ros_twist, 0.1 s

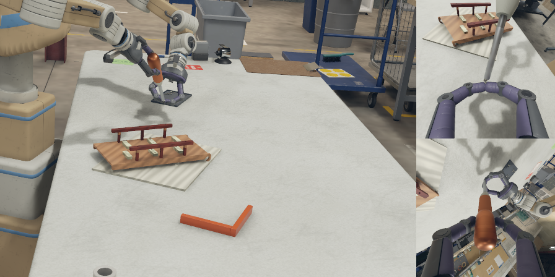R 426 26 219, 36 75 -56, -46 66 59, 29, tips 0 -24 145, 0 21 145. L 424 145 67, 0 -76 -65, -96 -18 21, 0, tips 0 6 129, 0 -6 130. Base. Camera 999 -1784 739, -20 91 -36, 96 25 9

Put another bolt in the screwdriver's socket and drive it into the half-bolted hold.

right_twist: {linear: {x: 0.000, y: 0.000, z: 0.000}, angular: {x: 0.00, y: 0.00, z: 0.00}}
right_gripper: {position: 0.014}
right_thumb: {thumb_x: 0.000, thumb_y: 0.000, thumb_z: 0.000}
right_index: {index_x: 0.000, index_y: 0.000, index_z: 0.000}
left_twist: {linear: {x: 0.001, y: -0.005, z: 0.012}, angular: {x: 0.00, y: 0.00, z: 0.00}}
left_gripper: {position: 0.000}
left_thumb: {thumb_x: 0.000, thumb_y: 0.000, thumb_z: 0.000}
left_index: {index_x: 0.000, index_y: 0.000, index_z: 0.000}
cmd_vel: {linear: {x: 0.000, y: 0.000}, angular: {z: 0.00}}
